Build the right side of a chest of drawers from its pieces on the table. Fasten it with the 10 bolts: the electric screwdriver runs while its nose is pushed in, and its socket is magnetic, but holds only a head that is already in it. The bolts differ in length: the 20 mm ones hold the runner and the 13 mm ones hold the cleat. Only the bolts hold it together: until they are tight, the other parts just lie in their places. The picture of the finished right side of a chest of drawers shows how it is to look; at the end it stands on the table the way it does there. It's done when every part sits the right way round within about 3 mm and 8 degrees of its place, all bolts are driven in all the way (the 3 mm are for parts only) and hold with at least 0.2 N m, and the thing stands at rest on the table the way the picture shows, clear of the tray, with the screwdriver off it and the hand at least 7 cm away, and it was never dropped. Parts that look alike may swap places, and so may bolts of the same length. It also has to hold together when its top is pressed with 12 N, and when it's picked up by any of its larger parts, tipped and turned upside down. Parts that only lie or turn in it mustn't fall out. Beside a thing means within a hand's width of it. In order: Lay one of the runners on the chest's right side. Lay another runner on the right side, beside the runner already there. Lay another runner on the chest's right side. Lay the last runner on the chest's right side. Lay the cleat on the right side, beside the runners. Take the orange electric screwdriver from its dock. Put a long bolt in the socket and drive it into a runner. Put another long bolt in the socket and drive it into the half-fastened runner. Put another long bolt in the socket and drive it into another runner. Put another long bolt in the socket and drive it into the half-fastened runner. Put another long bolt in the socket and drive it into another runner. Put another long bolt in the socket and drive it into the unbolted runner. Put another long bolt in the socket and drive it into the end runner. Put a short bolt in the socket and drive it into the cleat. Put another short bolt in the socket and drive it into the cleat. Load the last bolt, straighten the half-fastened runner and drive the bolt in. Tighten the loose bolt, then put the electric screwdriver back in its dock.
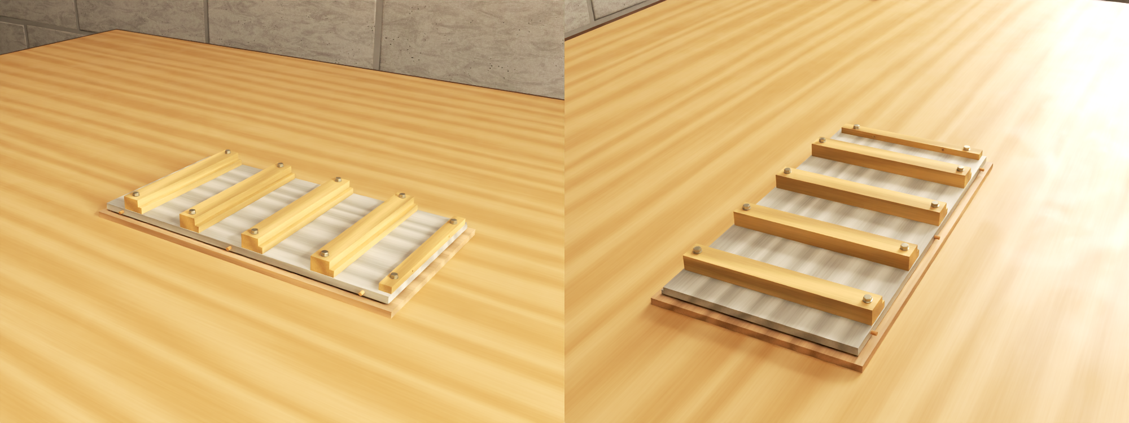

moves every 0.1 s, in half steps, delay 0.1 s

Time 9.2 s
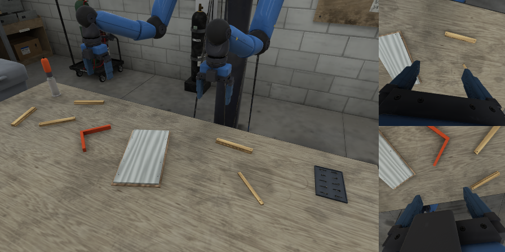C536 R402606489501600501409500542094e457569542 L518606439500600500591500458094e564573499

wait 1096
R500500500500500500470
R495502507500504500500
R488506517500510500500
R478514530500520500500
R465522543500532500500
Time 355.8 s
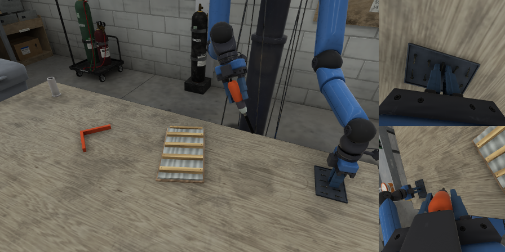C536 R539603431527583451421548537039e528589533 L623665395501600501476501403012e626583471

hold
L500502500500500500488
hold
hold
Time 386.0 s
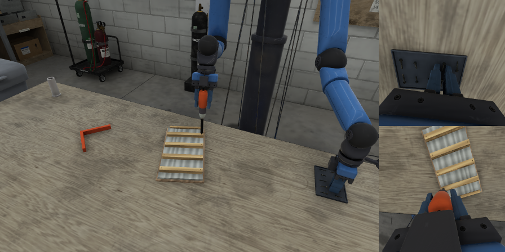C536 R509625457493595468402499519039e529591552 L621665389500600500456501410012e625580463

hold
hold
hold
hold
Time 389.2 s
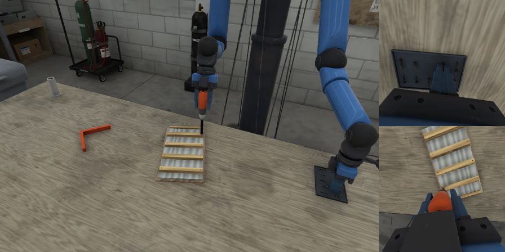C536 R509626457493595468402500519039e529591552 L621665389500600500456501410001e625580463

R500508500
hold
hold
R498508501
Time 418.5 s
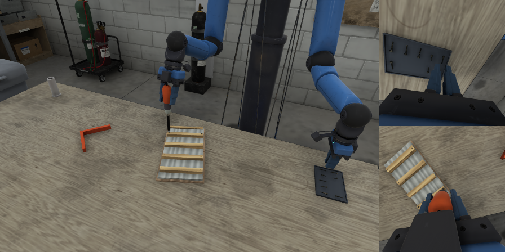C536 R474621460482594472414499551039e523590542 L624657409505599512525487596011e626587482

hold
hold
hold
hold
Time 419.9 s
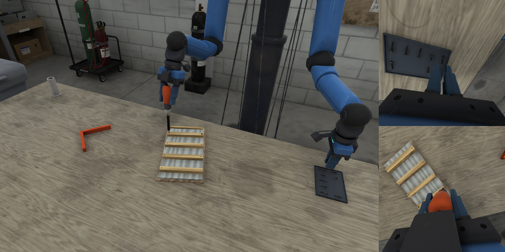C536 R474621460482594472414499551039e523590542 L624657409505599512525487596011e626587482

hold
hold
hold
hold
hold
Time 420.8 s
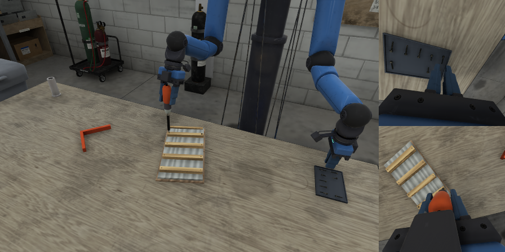C536 R474621460482594472414499551039e523590542 L624657409505599512525487596011e626587482

hold
hold
hold
L501500502
R501500502 L500506503
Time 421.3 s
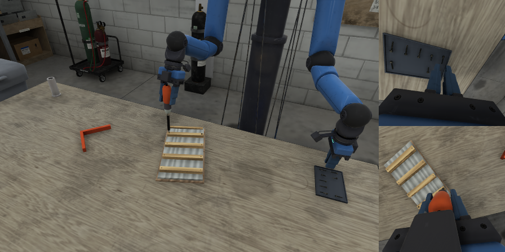C536 R474621460482594472414499551039e523590542 L624657409505599512525487596011e626587482

R501504502 L497514505
R500508500 L492522506
R498510501 L492526506
R501510502 L495522504498498501500
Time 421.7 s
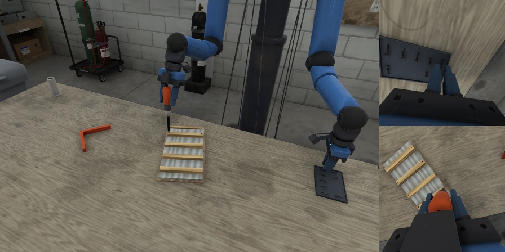C536 R474623459482594472414499551039e523590542 L623661410505599512526487596011e626587482

R501510502 L498516504
R501512502 L500512503
R500514503 L500508500
R500512503 L499504498
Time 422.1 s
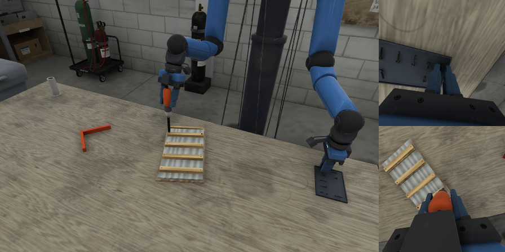C536 R474624460482594472414499551039e524590543 L623664411504599511525488596011e625587482

L499502498
hold
hold
hold
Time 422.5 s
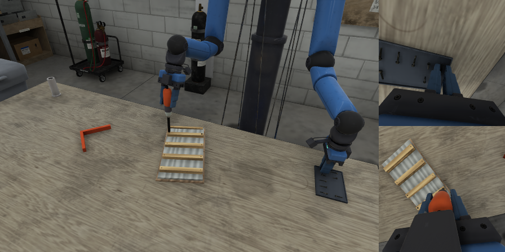C536 R474625460482594472414499551039e524590543 L623665411504599511525488596011e625587482

L500500500500500500496
R498510501
hold
hold
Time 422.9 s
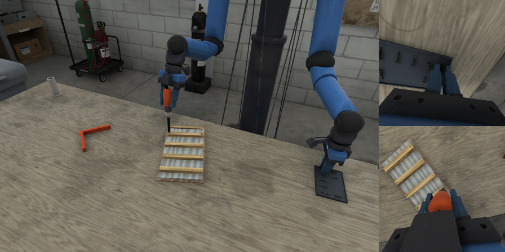C536 R474625460482594472414499551039e524590543 L623665411504599511525488596011e625587482

L497500500500500500497
hold
hold
L500500500500500500508
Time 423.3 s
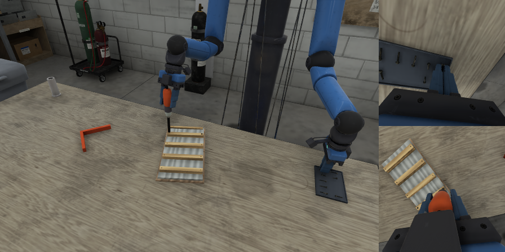C536 R474625460482594472414499551039e524590543 L623665411504599511525488596006e625587482

R500510500
hold
hold
R498510501
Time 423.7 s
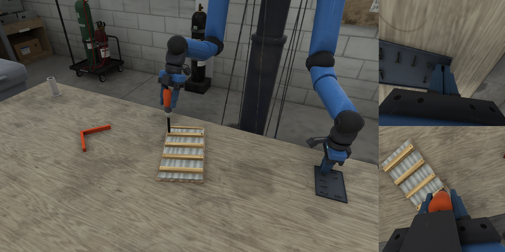C536 R474625460482594472414499551039e524590543 L623665411504599511525488596006e625587482

L499498498
hold
L498498494
L495498491
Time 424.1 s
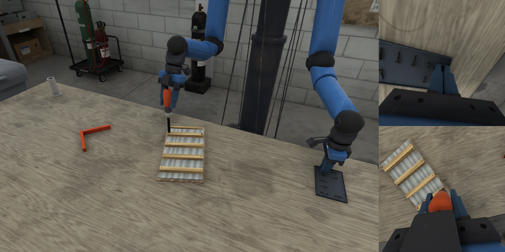C536 R474625460482594472414499551039e524590543 L623664411504599511525488596006e625587482

L494498489
hold
L498502497502500499514
R500510503 L499502498500500500504
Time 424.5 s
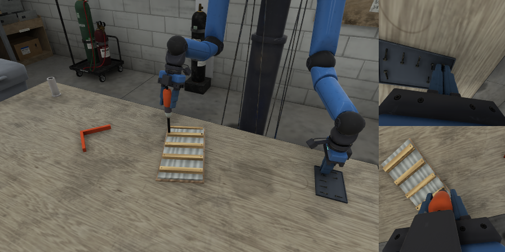C536 R474625460482594472414499551039e524590543 L622664409504599511525488596006e625587480

hold
hold
R498508501
hold
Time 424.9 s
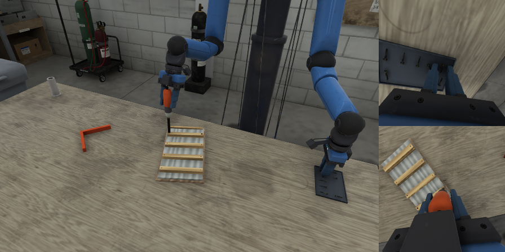C536 R474625460482594472414499551039e524590543 L622664409504599511525488596016e625587480

hold
hold
hold
R500510500 L500498500496500501500
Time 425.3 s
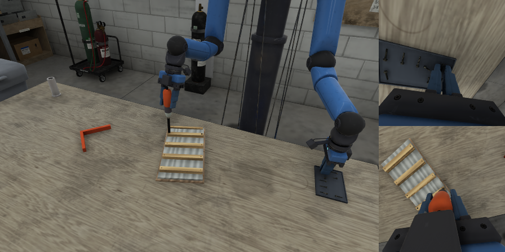C536 R474625460482594472414499551039e524590543 L622664409504599511525488596010e625587480

L503498500491500502500
L504502499488500504500
L504502499487500505500
L504504499490500503500
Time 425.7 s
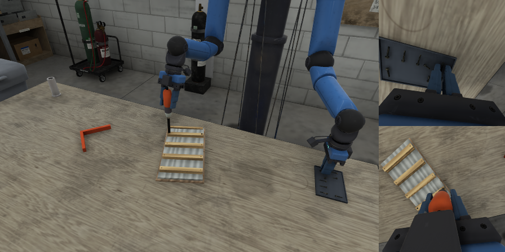C536 R474626460482594472414499551039e524590543 L623664409502600504525496597010e626588483

R498510501 L502506499
L499506498498500501500
L499504498
R501510502
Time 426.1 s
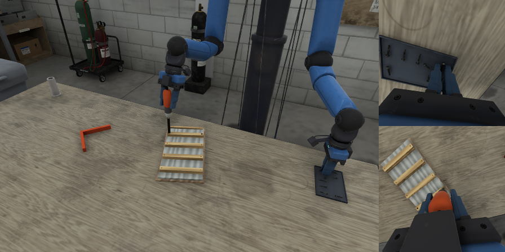C536 R474626460482594472414499551039e524590543 L623665409500600500525500597010e626589486

L500500500500500500490
hold
R498510501
hold
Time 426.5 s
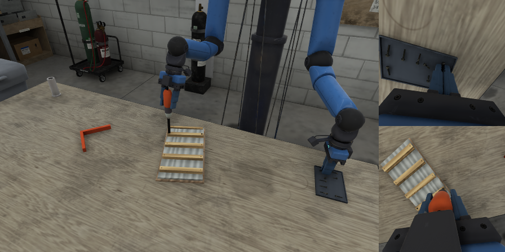C536 R474626460482594472414498551039e524590544 L623665409500600500525500597002e626589486

hold
hold
hold
hold
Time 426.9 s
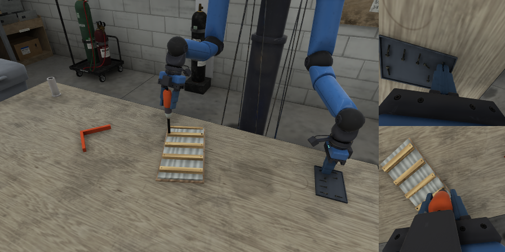C536 R474626460482594472414499551039e524590543 L623665409500600500525500597001e626589486

hold
R498510501
hold
hold
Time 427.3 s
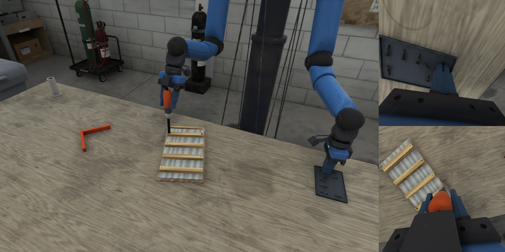C536 R474626460482594472414499551039e524590543 L623665409500600500525500597001e626589486

hold
R500510500
hold
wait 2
R498506501
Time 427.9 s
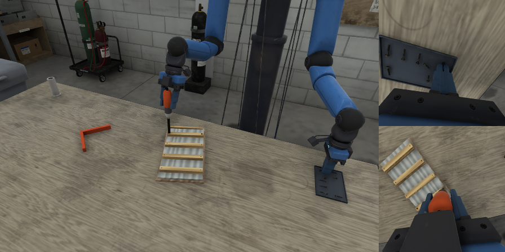C536 R474626460482594472414498551039e524590543 L623665409500600500525500597001e626589486

R500502503
R501500502
R501500502
hold
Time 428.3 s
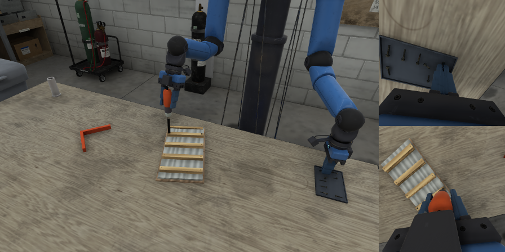C536 R474625460482594472414498551039e524590543 L623665409500600500525500597001e626589486

hold
hold
hold
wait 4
R500502503 L500496500
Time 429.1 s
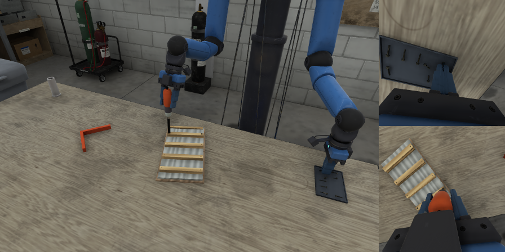C536 R474625460482594472414498551039e524590543 L623665409500600500525500597001e626589486

R497502502500500497500 L500490500
R492500506498500494500 L496482501501502502500
R486500508496500488500 L487472503502502506500
R479500512494500482500 L465468507507502515500
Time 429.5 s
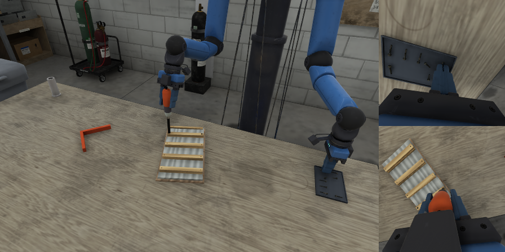C536 R473625460484594471414501551039e524590543 L623663409500600500526500597001e626589487

R473502514491500479500 L441470513511504524500
R470504513490500475500 L418474516514508535500
R468504515490500475500 L399480521518510542500
R468506515489500476500 L389484524519508546500
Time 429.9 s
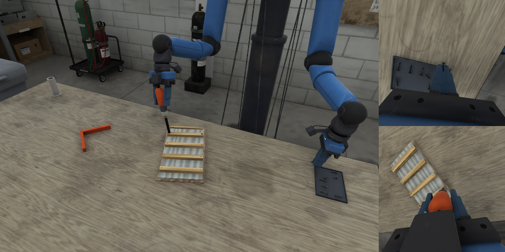C536 R468626463500593463416520550039e520590542 L611657411482598508529497596001e626588486

R468508515489502476500 L388482522518508549500
R473506514491502479500 L389482524517508550500
R479500512493500485500 L388480522517508550500
R488492507495500491500 L398480522516506546500
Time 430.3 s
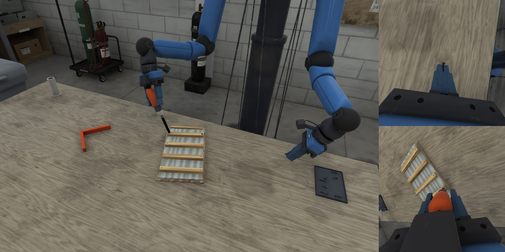C536 R461628466518588455422540547039e513589541 L586653416451584523537496593001e624587481

R495484504 L412480518512506541500
R512476499499500498500 L434484513510504533500
R531470491 L458488508506502521500
R554472481499498498500 L478494504501500512500
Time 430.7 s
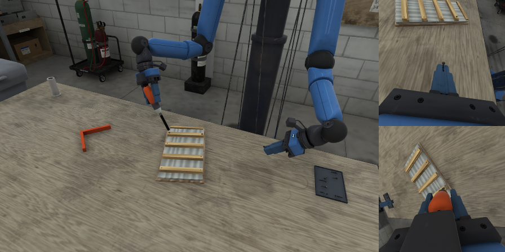C536 R460625466522586453424545546039e512588540 L566649420430563534542499591001e621585475

R570474473497498500500
R582474469497498500500
R587474465497496500500 L501500502
R587476462496496498500
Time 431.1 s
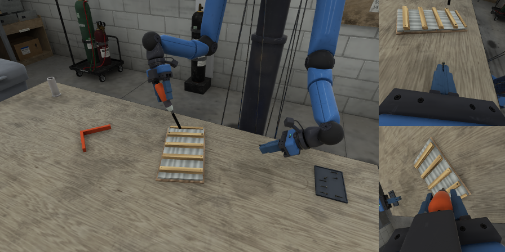C536 R475619461522585453423545545039e518590542 L564649421427559534542500591001e621585474

R587478462
R588480464499496498500
R590480465499496498500
R590480463496496498500
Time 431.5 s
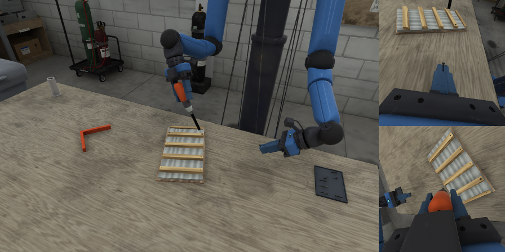C536 R494615452524585452422546543039e523590543 L563649421427559534542500591001e621585474

R588480459
R586478461497498500500
R585476459497496500500
R586478461
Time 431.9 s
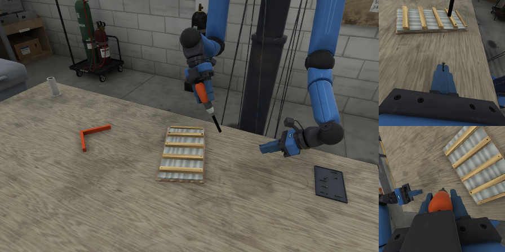C536 R514611443525584451421547540039e526590542 L564649421427559534542500591001e621585474

R587478462499498498500
R584482465496498498500
R575490469
R558500477499498498500
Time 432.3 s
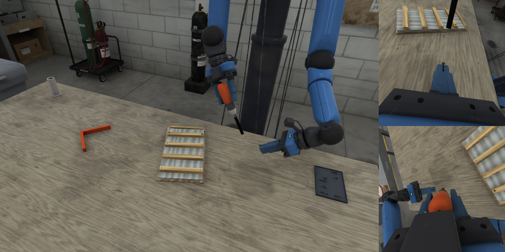C536 R533607435526583451421547538039e527590537 L564649421427559534542500591001e621585474

R542506485
R524510491
R511508494
R503506498
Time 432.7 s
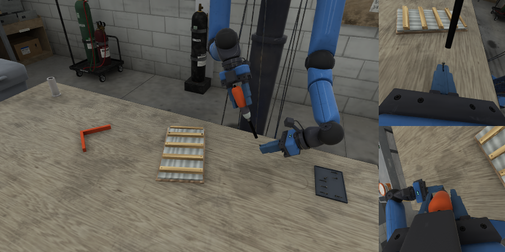C536 R543608431527583450421548538039e529589535 L564649421427559534542500591001e621585474

hold
hold
hold
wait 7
R501498502499498498500
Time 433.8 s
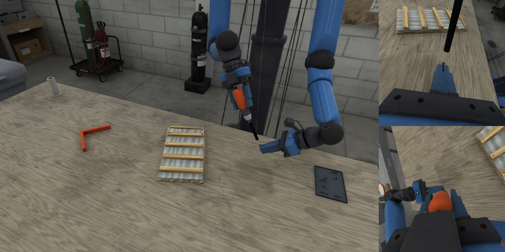C536 R543609430527583451421548537039e529589534 L564649421427559534542500591001e621585474

hold
hold
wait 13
R500500500
R502504499
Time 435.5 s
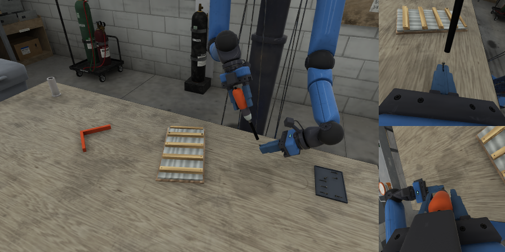C536 R543609430528582450421549537039e529589535 L564649421427559534542500591001e621585474

R506510498
R509516495
R509516495
R508512497
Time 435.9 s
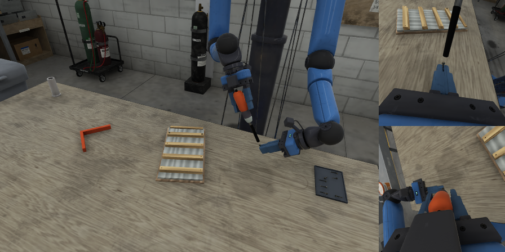C536 R545612429528582450421549537039e529589535 L564649421427559534542500591001e621585474

R504510499 L500498500
R504506499
R506506501
R506508501
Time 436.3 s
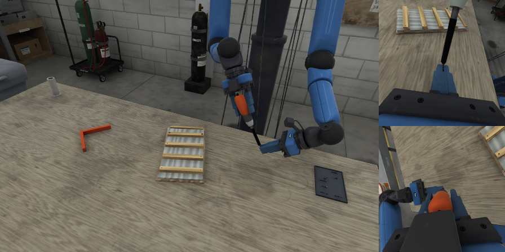C536 R546615429528582450421549537039e530589535 L564649421427559534542500591001e621585474

R506510501500500500500
R507512499
R507512499
R506510501
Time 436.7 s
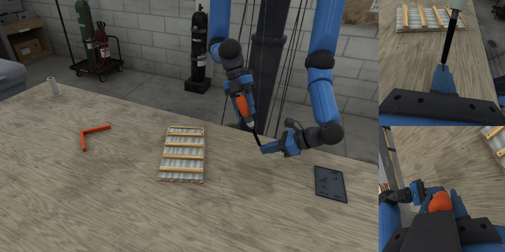C536 R546616428527582450420548536039e530589535 L564649421427560534542500591001e621585474

hold
R503508500
R503508500
hold
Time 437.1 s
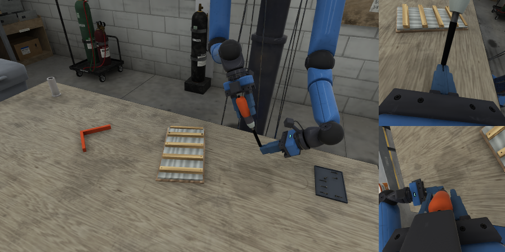C536 R547617428527582450421549536039e530589535 L564649421427560534542500591001e621585474

R501502502
R500500503
R500498503
R498500501
